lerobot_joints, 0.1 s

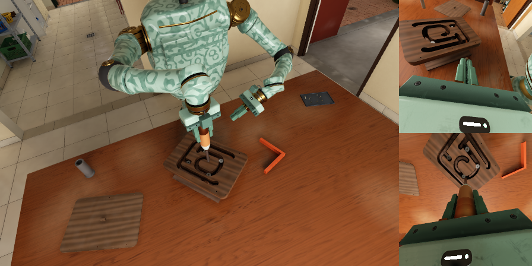R joints 106 23 -88 71 136 -119 83, 577 -142 311, 0 1 -100, -10 99 1, 34. L joints 38 41 -46 110 113 -65 145, 420 46 163, 0 -88 -47, -100 0 0, 2. Torso joints 317. Base. Camera 1014 -264 840, -64 16 -75, 37 92 -11
{"right_j1.pos": 106.1, "right_j2.pos": 23.4, "right_j3.pos": -88.0, "right_j4.pos": 71.3, "right_j5.pos": 136.3, "right_j6.pos": -119.1, "right_j7.pos": 82.9, "right_grip.pos": 31, "left_j1.pos": 38.5, "left_j2.pos": 41.0, "left_j3.pos": -46.4, "left_j4.pos": 110.4, "left_j5.pos": 113.0, "left_j6.pos": -64.7, "left_j7.pos": 145.0, "left_grip.pos": 2, "t1.pos": 316.9, "forward.pos": 0.0, "left.pos": 0.0, "turn_left.pos": 0.0}

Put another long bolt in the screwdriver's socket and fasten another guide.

{"right_j1.pos": 107.9, "right_j2.pos": 27.9, "right_j3.pos": -86.5, "right_j4.pos": 82.0, "right_j5.pos": 139.8, "right_j6.pos": -115.1, "right_j7.pos": 89.2, "right_grip.pos": 22, "left_j1.pos": 38.5, "left_j2.pos": 41.0, "left_j3.pos": -46.5, "left_j4.pos": 110.4, "left_j5.pos": 112.9, "left_j6.pos": -64.7, "left_j7.pos": 145.0, "left_grip.pos": 4, "t1.pos": 317.0, "forward.pos": 0.0, "left.pos": 0.0, "turn_left.pos": 0.0}
